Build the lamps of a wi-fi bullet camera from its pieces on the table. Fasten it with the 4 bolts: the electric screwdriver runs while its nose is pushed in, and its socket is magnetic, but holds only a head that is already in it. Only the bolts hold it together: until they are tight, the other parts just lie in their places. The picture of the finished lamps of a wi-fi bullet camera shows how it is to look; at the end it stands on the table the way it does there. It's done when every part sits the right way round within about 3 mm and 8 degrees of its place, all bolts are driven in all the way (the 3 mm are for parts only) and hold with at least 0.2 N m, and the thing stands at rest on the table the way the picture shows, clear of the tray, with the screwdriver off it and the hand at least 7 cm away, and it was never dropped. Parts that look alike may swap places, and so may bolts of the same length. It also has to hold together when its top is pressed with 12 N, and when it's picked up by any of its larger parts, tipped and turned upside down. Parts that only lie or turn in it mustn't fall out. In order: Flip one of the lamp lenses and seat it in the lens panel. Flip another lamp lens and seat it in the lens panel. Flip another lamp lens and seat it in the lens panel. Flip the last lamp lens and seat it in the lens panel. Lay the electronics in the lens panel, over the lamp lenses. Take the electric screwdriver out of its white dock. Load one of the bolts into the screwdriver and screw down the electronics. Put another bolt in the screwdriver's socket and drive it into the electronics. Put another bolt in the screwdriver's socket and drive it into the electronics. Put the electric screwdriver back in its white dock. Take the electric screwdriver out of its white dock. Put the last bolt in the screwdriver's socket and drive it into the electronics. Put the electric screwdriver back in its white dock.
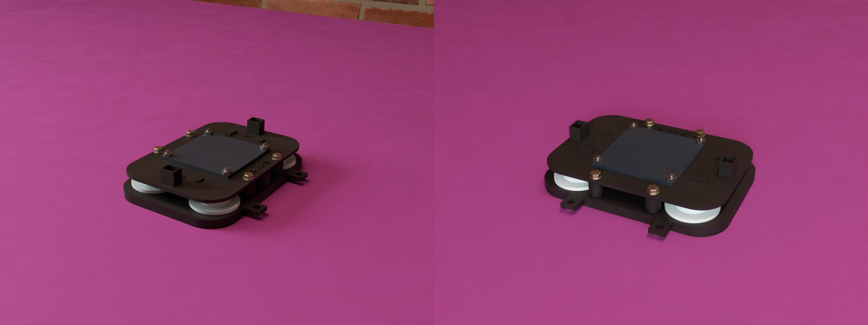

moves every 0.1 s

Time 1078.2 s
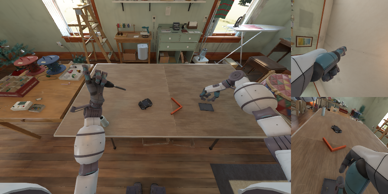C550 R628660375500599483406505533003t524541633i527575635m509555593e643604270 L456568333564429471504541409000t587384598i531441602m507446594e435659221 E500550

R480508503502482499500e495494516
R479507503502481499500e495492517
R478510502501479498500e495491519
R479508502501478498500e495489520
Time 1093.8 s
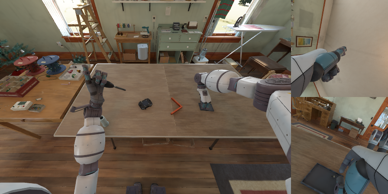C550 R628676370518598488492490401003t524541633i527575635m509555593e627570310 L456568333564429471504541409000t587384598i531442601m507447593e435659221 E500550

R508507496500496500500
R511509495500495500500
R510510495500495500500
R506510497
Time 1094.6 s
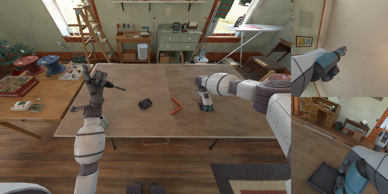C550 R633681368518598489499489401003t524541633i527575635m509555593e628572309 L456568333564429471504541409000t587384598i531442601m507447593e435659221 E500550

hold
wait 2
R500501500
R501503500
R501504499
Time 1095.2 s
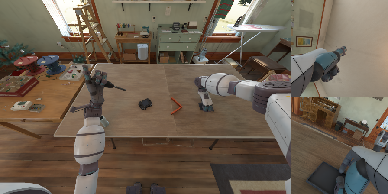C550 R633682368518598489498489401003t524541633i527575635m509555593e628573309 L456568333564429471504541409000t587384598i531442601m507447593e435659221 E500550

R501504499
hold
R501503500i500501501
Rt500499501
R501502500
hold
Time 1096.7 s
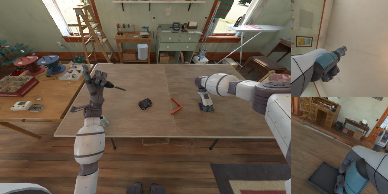C550 R633682368519598489498490401000t524546632i527572634m509554590e628573309 L456568333564429471504541409000t587384598i531442601m507447593e435659221 E500550

Rm500500496
Rt500502500i500498500m500500496
R500501499m500500496
R500502499t500502500i500498500m500500496
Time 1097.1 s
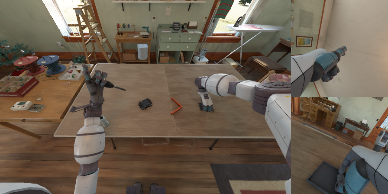C550 R633682368519598489499490401000t525548631i528569633m509554585e628573309 L456568333564429471504541409000t587384598i531442601m507447593e435659221 E500550

R500503500t500502500i500498500m500500496
R500503500m500500496
Rt500502500i500498500m500500496
Rm500501497
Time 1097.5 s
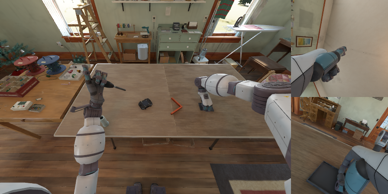C550 R633683368519598489498490401000t525550631i528567633m509554580e627573309 L456568333564429471504541409000t587384598i531442601m507447593e435659221 E500550

hold
Rm500501499
Rt500502500i500498500
hold
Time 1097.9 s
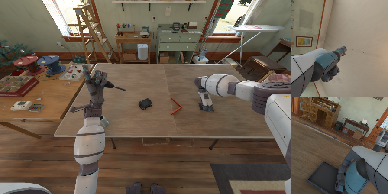C550 R633682368519598489498490401000t525550631i528567633m509555578e627573309 L456568333564429471504541409000t587384598i531442601m507447593e435659221 E500550

hold
Rt500501500i500499500
Rm500500502e506541477
R501502500m500500503
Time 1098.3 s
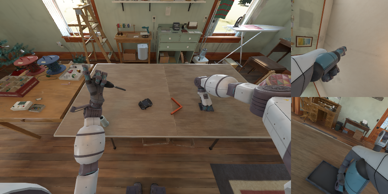C550 R632682368518598489499489401000t526550631i528567634m509555580e628576308 L456568333564429471504541409000t587384598i531442601m507447593e435659221 E500550

R504501498500500500500m500499503
R504499499m500499502
R501497500m500500502
R500495500
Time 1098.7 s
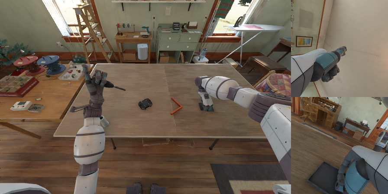C550 R633682367518598489499489401000t525550632i528567634m509555582e629583303 L456567333564429471504541409000t587384598i531442601m507447593e435659220 E500550

R500494500
hold
hold
hold
R499500500
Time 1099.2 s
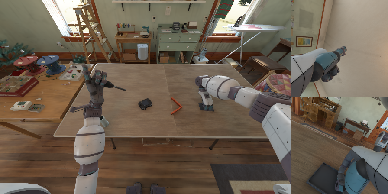C550 R633680367518598490499490401000t525550632i528567634m509555583e630582303 L456568333564429471504541409000t587384598i531442601m507447593e435659220 E500550

hold
hold
hold
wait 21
Ri500499500
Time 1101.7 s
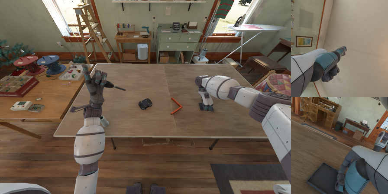C550 R633680367518598489499489401000t525550632i528567634m509555583e630582303 L456568333564429471504541409000t587384598i531442601m507447593e435659220 E500550

hold
Rt501502500
hold
hold
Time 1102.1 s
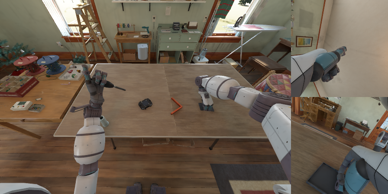C550 R633680367518598489499489401000t525551632i528567635m509555583e630582303 L456568333564429471504541409000t587384598i531442601m507447593e435659220 E500550

Ri500498499
Rt500502499
hold
hold
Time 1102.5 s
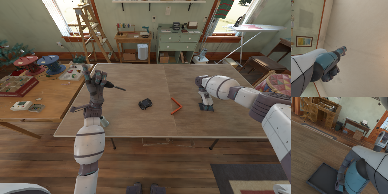C550 R633680367518598489499489401000t525551632i528567635m509555583e630582303 L456568333564429471504541409000t587384598i531442601m507447593e435659220 E500550

hold
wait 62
R501498500
R501495500
R501491500
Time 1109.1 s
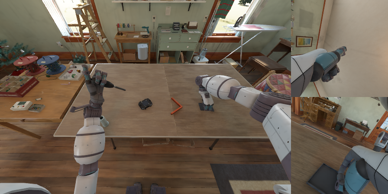C550 R633679367518598489499489401000t525551632i528567635m509555583e630581303 L456568333564429471504541409000t587384598i531442601m507447593e435659220 E500550

R498486501
R494481501502501501500e510484498
R488479499504502503500e515479495
R479479497506504506500t501502499
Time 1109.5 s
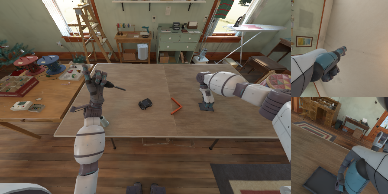C550 R629671368516599493498494400000t525551632i528567635m509555583e635576301 L456568333564429471504541409000t587384598i531442601m507447593e435659221 E500550

R469482495509505509500
R462484494511506510500
R458483493512507511500e523491477
R457483493512507512500
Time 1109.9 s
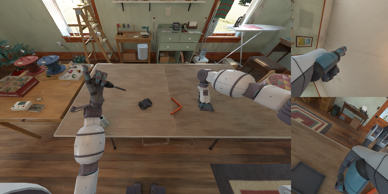C550 R612664366503600509489510401000t526551632i528567635m509555583e644572293 L456568333564429471504541409000t587384598i531442601m507447593e435659221 E500550

R457481494512507512500
R456483492512507512500
R455483492513507513500
R455484493513507513500
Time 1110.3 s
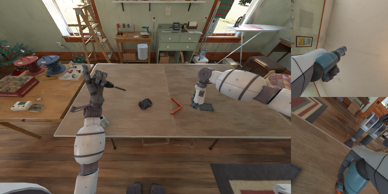C550 R593656364489595528476525406000t526551632i528567635m509555583e652570283 L456568333564429471504541409000t587384598i531442601m507447593e435659221 E500550

R456483496513506512500
R455483497513506512500
R453483497513506512500
R454483496513507512500
